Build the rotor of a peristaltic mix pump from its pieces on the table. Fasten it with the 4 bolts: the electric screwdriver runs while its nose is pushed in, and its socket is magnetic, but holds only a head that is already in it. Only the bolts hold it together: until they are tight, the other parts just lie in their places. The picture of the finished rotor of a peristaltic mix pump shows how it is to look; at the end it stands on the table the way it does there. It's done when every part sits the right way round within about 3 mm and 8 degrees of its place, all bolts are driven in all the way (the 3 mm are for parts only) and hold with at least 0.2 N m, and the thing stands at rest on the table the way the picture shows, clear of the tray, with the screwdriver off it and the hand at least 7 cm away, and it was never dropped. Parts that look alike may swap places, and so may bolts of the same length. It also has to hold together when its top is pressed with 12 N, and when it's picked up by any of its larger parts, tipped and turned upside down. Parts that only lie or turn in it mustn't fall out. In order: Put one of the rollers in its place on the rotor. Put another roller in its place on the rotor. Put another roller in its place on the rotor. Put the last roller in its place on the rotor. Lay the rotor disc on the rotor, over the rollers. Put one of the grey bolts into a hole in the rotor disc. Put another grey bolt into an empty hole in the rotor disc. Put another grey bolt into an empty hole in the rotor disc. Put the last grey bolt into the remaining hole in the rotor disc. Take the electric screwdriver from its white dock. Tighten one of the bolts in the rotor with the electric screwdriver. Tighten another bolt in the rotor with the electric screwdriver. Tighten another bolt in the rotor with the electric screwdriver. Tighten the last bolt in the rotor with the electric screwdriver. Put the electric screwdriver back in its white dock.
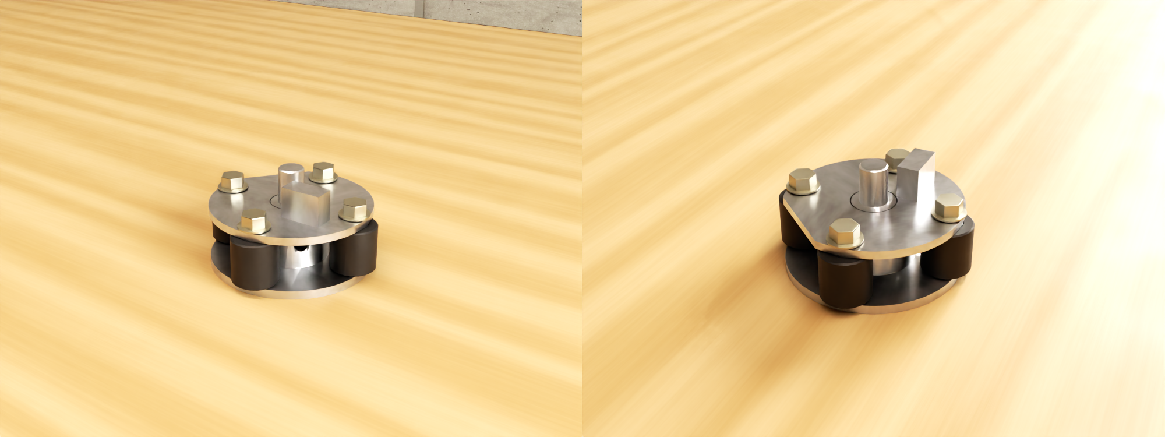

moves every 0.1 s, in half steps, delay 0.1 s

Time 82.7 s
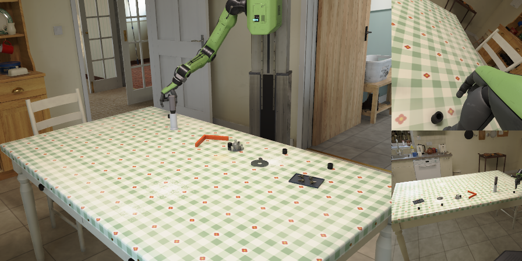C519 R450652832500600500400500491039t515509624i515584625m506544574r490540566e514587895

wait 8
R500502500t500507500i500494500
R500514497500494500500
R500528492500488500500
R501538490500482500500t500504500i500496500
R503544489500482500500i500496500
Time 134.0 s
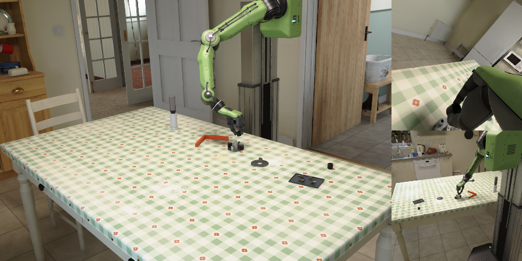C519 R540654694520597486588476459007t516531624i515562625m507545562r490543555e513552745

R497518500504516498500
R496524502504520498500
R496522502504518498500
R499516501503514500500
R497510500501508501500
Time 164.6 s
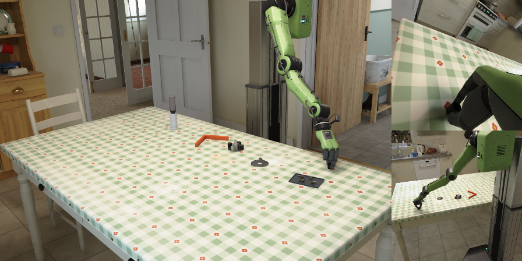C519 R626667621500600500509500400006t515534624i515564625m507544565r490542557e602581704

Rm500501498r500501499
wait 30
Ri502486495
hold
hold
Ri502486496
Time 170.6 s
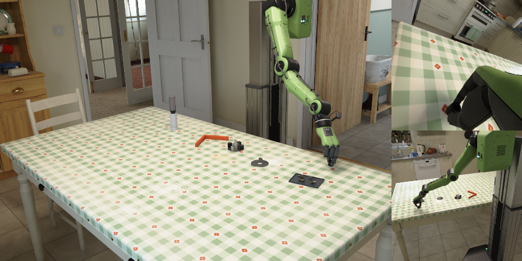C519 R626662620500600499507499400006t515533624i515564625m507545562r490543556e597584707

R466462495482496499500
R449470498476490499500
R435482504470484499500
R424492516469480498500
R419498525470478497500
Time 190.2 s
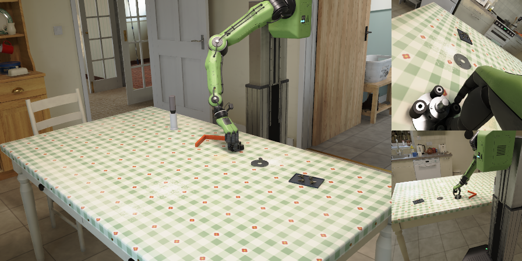C519 R532666681502600499547498412016t515525624i515569625m506544574r490540566e522558741

R501472501500478500500
R501472501500476500500
R504472493501482499500t500495500i500506500
R511470477506496497500
R519470466508510494500
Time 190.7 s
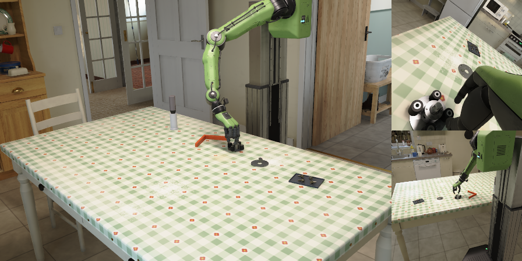C519 R532658681502600499563498422018t515524624i515570625m506544574r490540566e520550736

R525480463510522493500
R525490463508532494500t500499500
R523496467507536496500
R522498471504536496500
R521500475504536496500
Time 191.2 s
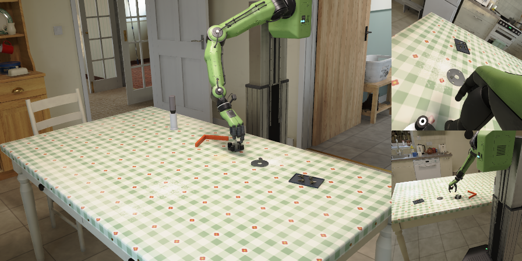C519 R538654672508600506545502411025t515520624i515575625m506544574r490540566e520546730

R519500480503536497500
R517500485504536498500
R514500491503536500500
R510500496503536500500
R506500500503536500500
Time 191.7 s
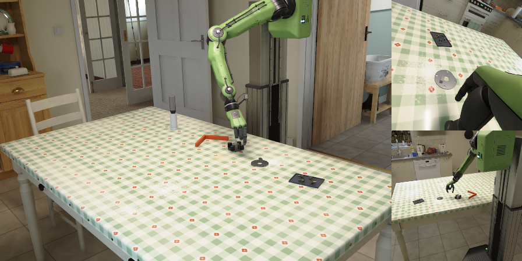C519 R543654667512599506512504401025t515519624i515575625m506544574r490540566e521547729

R503500506501536501500
R500500508501536501500
R496500513501536501500
R495498517501536501500
R495498520500536500500
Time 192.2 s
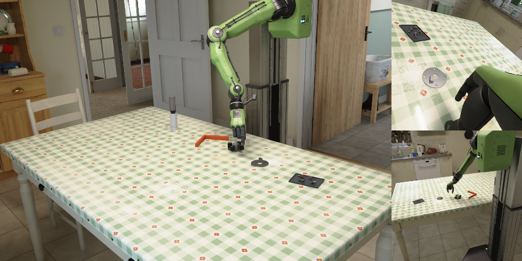C519 R543654668513599503478506403025t515519624i515575625m506544574r490540566e520547730

R493498521499536501500
R492498523499536501500
R491498524497536500500
R492498526497536500500
R491496527496534499500
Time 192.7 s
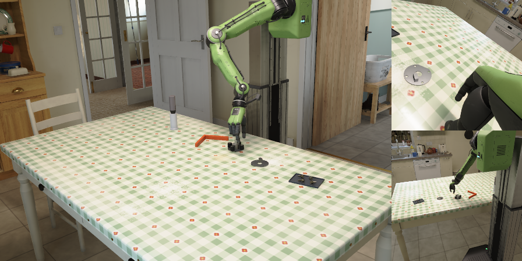C519 R541653674513599496444504418025t515519624i515575625m506544574r490540566e519548734

R489498529494534500500
R491498530494536500500
R494496530494534500500
R494496527494530500500
R495498520496522502500
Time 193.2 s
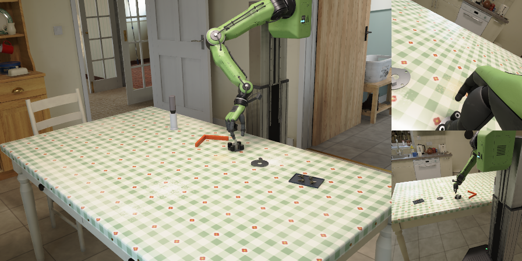C519 R539652681511599488422501438025t515519624i515575625m506544574r490540566e519550737

R496500513497514500500
hold
R500500503
hold
hold
hold
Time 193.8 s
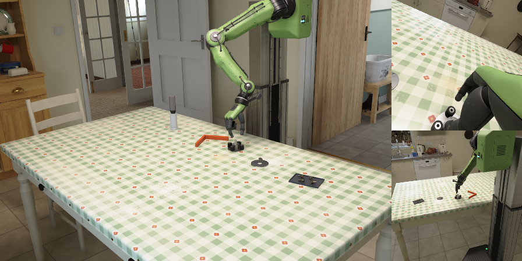C519 R538652684509598484415500447025t515519624i515575625m506544574r490540566e519551740

B499500499
R496500502 B497500495
R492500506500502500500 B495500491
R490500507
R501498501 B506500502
R515500490500498500500 B521500509
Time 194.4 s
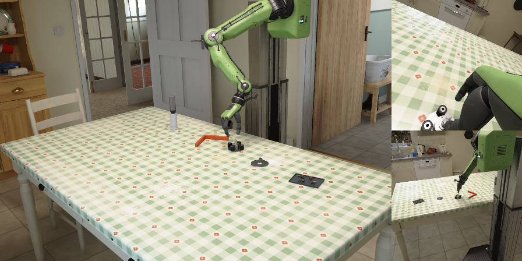C519 R533652687509598484414500449025t515519624i515575625m506544574r490540566e517550742

R526502481501496501500 B536500511
R524502481501496501500 B548500513
R515500487501496501500 B555500517
R511500491 B556500519
R507500496500498500500 B553500519
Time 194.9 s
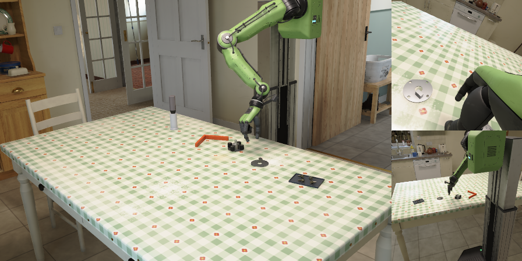C519 R560652662510598485419499441025t515519624i515575625m506544574r490540566e540553716

B544500517
R497498503 B531500512
R488498510499502499500 B516500506
R476498519499506499500 B509500496
R464498524499508499500 B514500481
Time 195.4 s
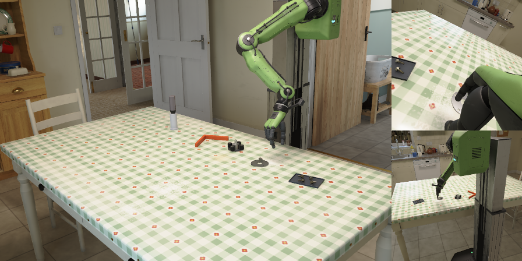C519 R577652647511598486421500438025t515519624i515575625m506544574r490540566e552552703

R455498527500510500500 B526499463
R453500529501512501500 B538498448
R457500534501514501500 B545497439
R464500532500512500500 B548497435
R477500525500508500500 B547497437
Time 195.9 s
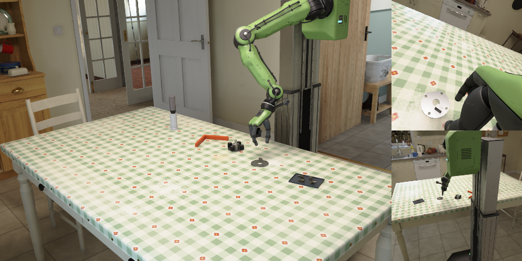C519 R560652655507598484409500459025t515519624i515575625m506544574r490540566e550546705

R490502510500502500500 B541498445
R508502491500496500500 B532498457
R523500473500492500500 B520499473
R533500460499488501500
R536498454499486501500
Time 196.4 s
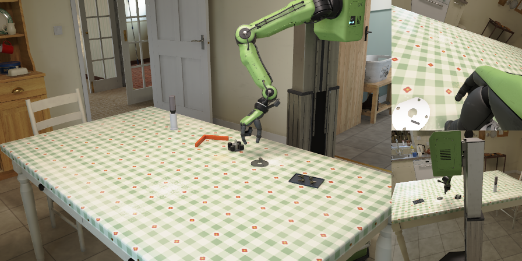C519 R552652657504598483403500477025t515519624i515575625m506544574r490540566e552546709

R530498462499488499500
R519500477
R510500487500498500500
hold
hold
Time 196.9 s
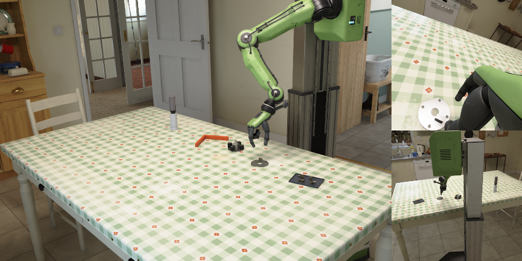C519 R559652649505598483405500469025t515519624i515575625m506544574r490540566e554551708

hold
hold
hold
hold
hold
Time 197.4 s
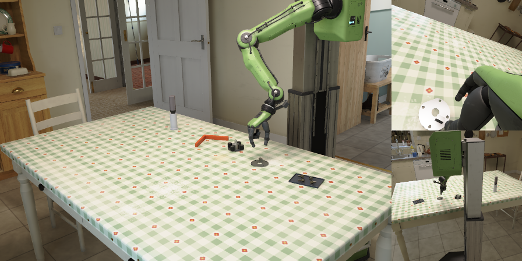C519 R559652649505598482405500469025t515519624i515575625m506544574r490540566e554551708

hold
hold
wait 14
R500502500t500504500i500497500
R501514496501500501500t500505500i500496500
R503530489504500501500
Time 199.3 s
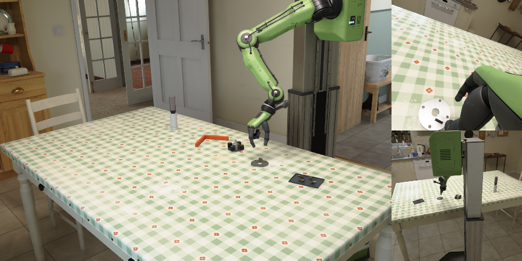C519 R559653649505598483405500469022t515521624i515573625m506544574r490540566e554551708

R502542486506500503500t500504500i500496500
R504548484509500503500t500504500i500496500
R504542490509500503500
R503534494509500503500t500503499i500497499
R500528497509500503500t501514496i502486496m500500498r500501498
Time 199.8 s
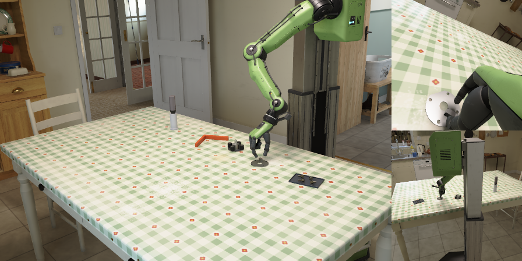C519 R559664646503599490405500469014t515527624i515568625m506544574r490540566e563566711

R500524497509500503500t502523492i503477492m500500497r500500497
R501514499t502524491i503477491m500500497r500500497
Rt499489503i498510504m500500502r500500502
Rt499486504i498512504m500500502
Rt499484504i498513504m500500502
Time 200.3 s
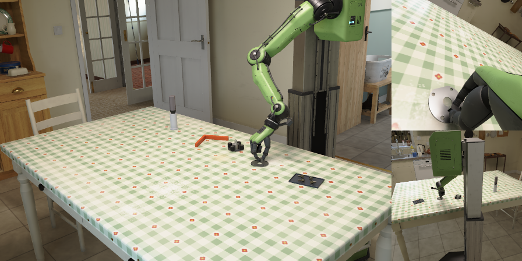C519 R560668646502600494405500469007t515531624i515562624m506544573r490540566e567572710

Rt499493502i499508502
Rt500498500
Rt500503499
hold
R497502500
Rt500501500
Ri499504500
hold
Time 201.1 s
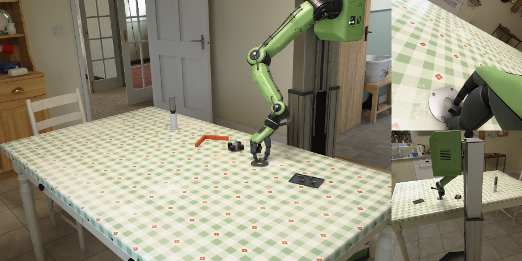C519 R560668645501600494405499469013t515527624i515567626m507544574r490541566e567571710

Rt500503500i500497500
Rt500505500i500495500
R499502501t500502500i501494500
Rt500499500i501493500
Ri501493500
Rt500498500i501492499
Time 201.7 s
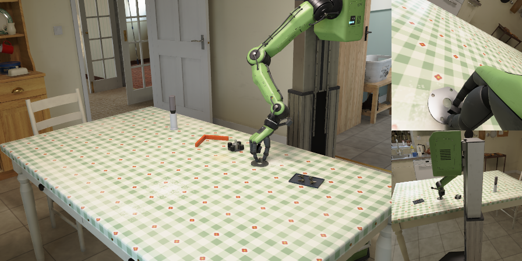C519 R559668646501600494405499469009t515529624i515563626m507544574r490541566e567571710

Ri501491499
Ri501493499
Rt500503500i500496499
Rt501509498i501492496m500500499r500500498
Rt501514496i502487494m500500497r500500497
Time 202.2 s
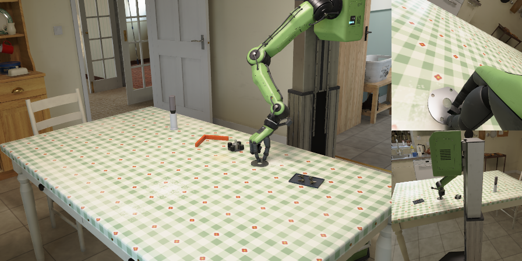C519 R559668646501600494405499469005t515530624i516556626m506544574r490541566e567571710

Rt501513496i502488495r500500497
Rt501511497m500500497r500500497
Ri502488496m500500497r500500497
Rm500500497r500500497
Rm500500497r500500497
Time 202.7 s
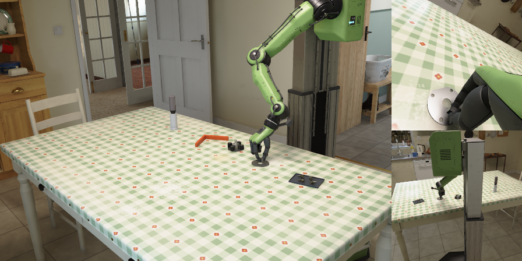C519 R559668646501600494405500469000t515534624i517553625m507544569r490541561e567571710

Rm500500497r500501497
Rm500500497r500501497
Rm500500497
Rr500501498
Rm500501498
Rr500501499
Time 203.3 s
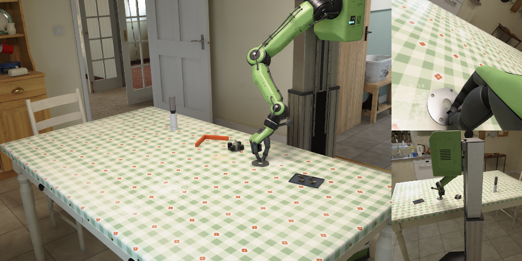C519 R559668646501600494405499469000t515533624i517553625m507545563r490542556e567571710

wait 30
Ri502488495
hold
hold
hold
hold
hold
hold
hold
hold
hold
hold
hold
hold
hold
hold
hold
hold
hold
hold
hold
hold
hold
hold
R500498500500498500500t500510497
R501492501500492500500
R499482501500486500500
R499472499500480500500
R501464493500478500500t502511497
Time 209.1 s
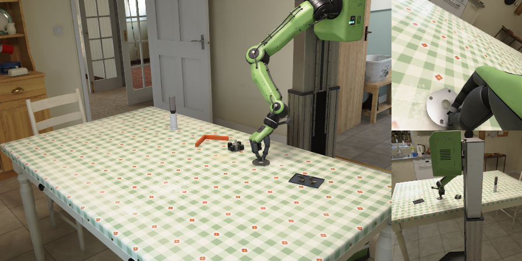C519 R559666646502600494407500464000t514533624i517552625m507545563r490543556e565569710

R512460476499476501500
R523458456497476503500
R535460434497480506500
R543464420496482507500
R549470414496482504500
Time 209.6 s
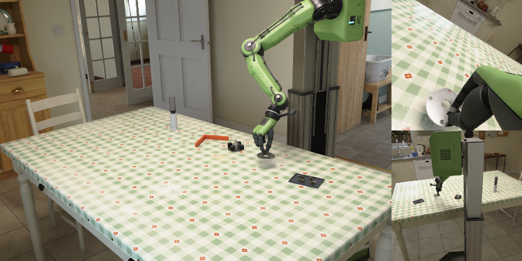C519 R564656637501600493416497445000t514533624i517552625m507545563r490543556e560561706

R550478412496480502500
R553488412497480500500
R557494414497482500500
R559496415500482500500
R560496416500482500500
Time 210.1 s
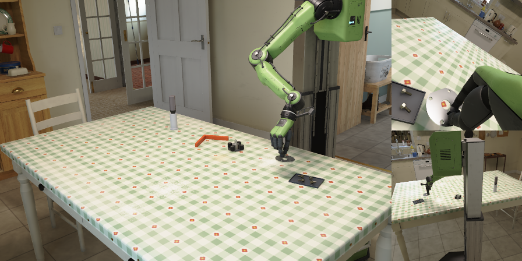C519 R578651613500600490427493432000t514533624i517552625m507545563r490543556e569573697

R563498416500482500500
R564498418501482499500t503511497
R567498418501482499500
R567498421501480499500
R570498423501480499500
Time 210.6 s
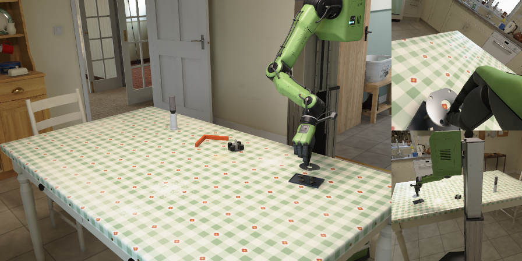C519 R595651591502600492440495420000t515533624i517552625m507545563r490543556e588584683

R572498427504482498500
R572500430504482498500
R566502439504482498500i502489495
R553504456501484499500
R536504474501490499500
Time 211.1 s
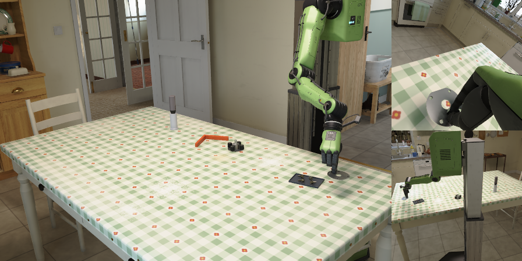C519 R615652572504600497455499411000t515533624i517552625m507545563r490543556e608586666

R518502490
hold
hold
hold
hold
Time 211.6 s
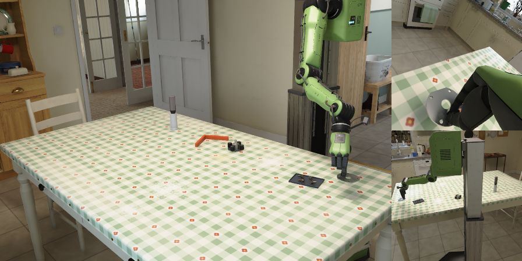C519 R620652568505600498459500409000t515533624i517552624m507545563r490543556e613585662

hold
R497498500 B495500498
R493500502 B487500493
R483498506499502501500 B477500485
R468496514499506501500 B467501476
R459498517499508501500 B458502469
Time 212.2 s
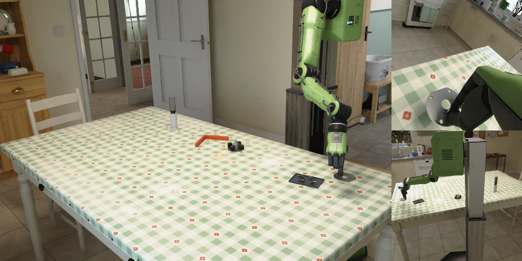C519 R613652575504600497457499410000t515533624i517552624m507545563r490543556e605585672

R461500518499508501500 B451502466
R475498512 B445503465
R485500507499502501500 B440504463
R487500507499502501500 B435504462
B432504463
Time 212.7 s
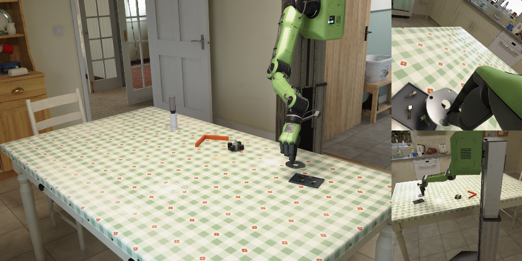C519 R579653607502600496444498417000t515533624i517552624m507545563r490543556e586585701

Rt502511496 B430504463
R501498501 B431504464
R506498497500500500500 B432504466
R510498496 B435504469
R513498493500498500500i502490496 B439503473
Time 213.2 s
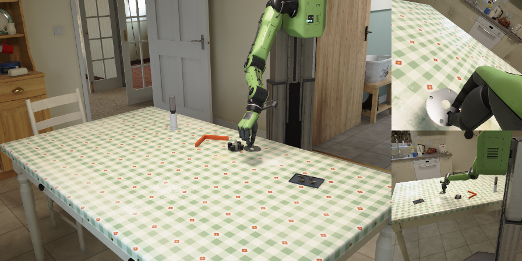C519 R546653655502600495433498426000t515533623i517552624m507545563r490543556e566585747

R515498490500496500500 B445503476
R517500488 B451503479
R517502488501498499500t502511497 B459502483
R518500487501496499500 B468502488
R519500483501496499500 B477502491
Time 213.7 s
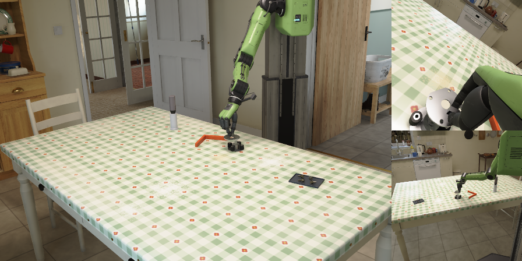C519 R530652691503600495428499431000t515533623i517552625m507545563r490543556e558586781

R519500483501496499500 B486502496
R521500481500494500500
R518502484500496500500
hold
R500500500
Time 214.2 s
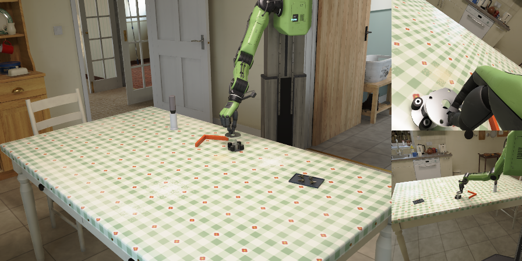C519 R533652695504600496430500429000t515533623i517552625m507545563r490543556e559586786

R496498507
hold
R501498499500500500500
hold
R503500497
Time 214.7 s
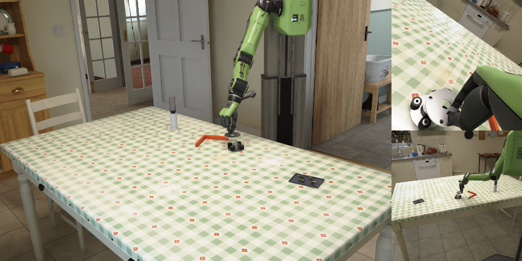C519 R532652696504600496429500429000t515533623i517552625m507545563r490543556e559586786

R503500500
R499498501 B500500500
R499498501t503511497
hold
hold
